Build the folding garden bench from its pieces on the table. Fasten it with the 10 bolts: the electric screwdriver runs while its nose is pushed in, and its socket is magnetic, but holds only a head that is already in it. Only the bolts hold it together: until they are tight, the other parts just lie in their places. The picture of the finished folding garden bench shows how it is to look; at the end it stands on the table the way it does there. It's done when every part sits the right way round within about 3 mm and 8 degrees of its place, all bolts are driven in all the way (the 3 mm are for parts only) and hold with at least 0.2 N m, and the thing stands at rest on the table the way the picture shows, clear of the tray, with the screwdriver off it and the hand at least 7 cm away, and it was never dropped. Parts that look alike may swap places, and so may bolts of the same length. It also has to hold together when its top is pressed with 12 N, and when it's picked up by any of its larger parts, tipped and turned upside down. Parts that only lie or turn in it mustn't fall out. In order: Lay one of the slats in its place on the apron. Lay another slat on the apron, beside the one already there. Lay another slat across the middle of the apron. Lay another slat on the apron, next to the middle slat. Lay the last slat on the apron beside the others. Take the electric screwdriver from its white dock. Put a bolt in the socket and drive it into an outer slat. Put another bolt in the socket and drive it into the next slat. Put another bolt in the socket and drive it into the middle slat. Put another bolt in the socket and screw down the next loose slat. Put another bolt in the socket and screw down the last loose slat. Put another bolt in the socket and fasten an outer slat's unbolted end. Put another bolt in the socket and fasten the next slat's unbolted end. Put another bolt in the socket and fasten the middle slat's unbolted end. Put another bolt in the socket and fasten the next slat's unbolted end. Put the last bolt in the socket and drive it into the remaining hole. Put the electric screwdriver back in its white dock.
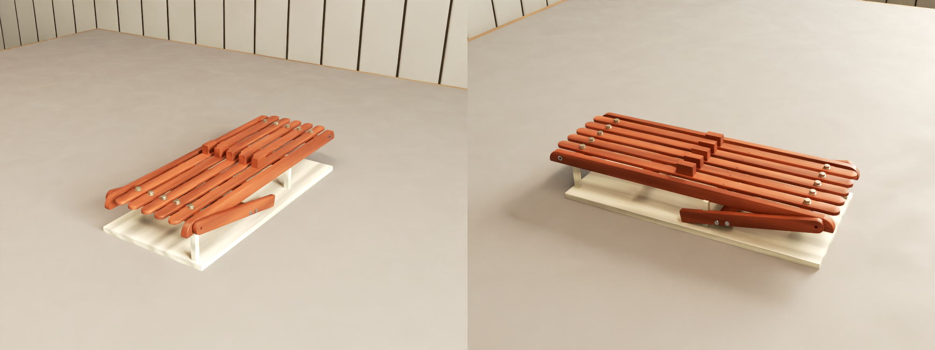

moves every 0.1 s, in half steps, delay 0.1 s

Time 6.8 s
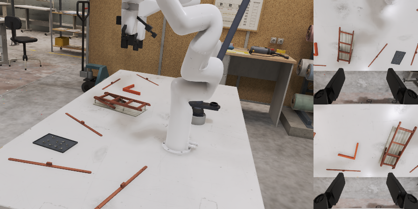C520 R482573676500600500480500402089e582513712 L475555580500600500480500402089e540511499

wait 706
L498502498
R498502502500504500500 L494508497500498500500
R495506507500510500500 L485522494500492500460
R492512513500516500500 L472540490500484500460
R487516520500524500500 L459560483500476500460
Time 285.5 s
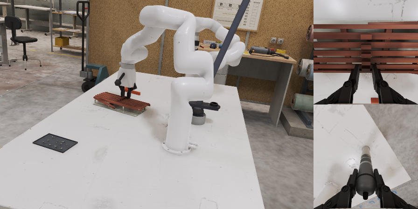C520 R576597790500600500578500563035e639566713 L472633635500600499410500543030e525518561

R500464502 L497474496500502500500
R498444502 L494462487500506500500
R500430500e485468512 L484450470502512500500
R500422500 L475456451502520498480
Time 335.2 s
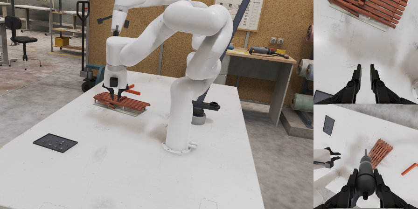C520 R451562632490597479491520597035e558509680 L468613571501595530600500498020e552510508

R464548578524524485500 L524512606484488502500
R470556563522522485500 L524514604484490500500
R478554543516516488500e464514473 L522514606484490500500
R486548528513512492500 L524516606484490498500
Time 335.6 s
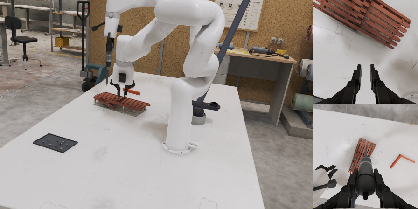C520 R444575647500600496509504600035e548512675 L473616596499599516600500508020e543507520

R494530513508506497500 L524520604484490498500
R498516502 L522528602486490498500
R500508500 L523536594486490500500
L518544576488490500500
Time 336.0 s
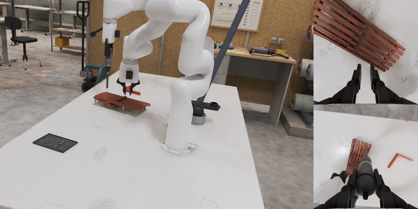C520 R443578648500600499510501599035e547512673 L478621615499600506599500514020e531509536

L511544555490492499500
L505540534494494499500
L502528518
L503516506498500500500
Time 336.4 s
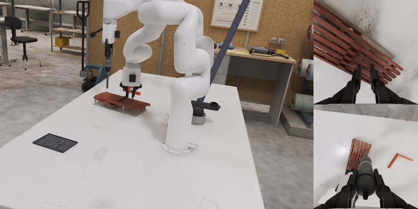C520 R443578648500600499510501599035e547512674 L480630623500600500598500518020e523512546

L500508500
L500508500
L500512498
L500512500
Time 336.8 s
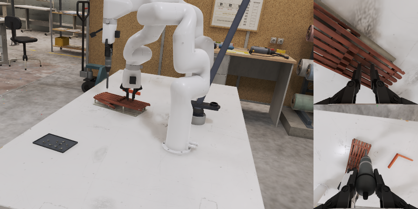C520 R443578648500600499510501599035e547512674 L480632624500600500598500518020e523513547

L500512500
L500510498
L500508498
L501512496
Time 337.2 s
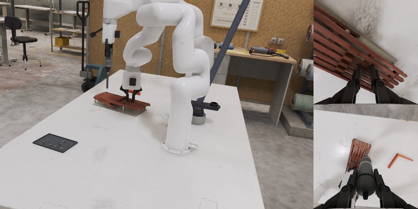C520 R443578648500600499510501599035e547512674 L480633624500600500598500518020e522513548

L503514494
hold
hold
hold
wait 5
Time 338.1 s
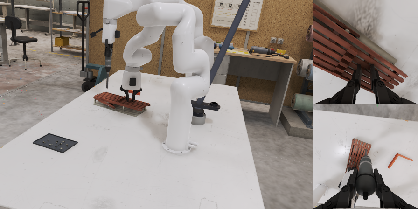C520 R443578648500600499510501599035e547512674 L480633624499600500598501518020e522513547

hold
hold
hold
hold
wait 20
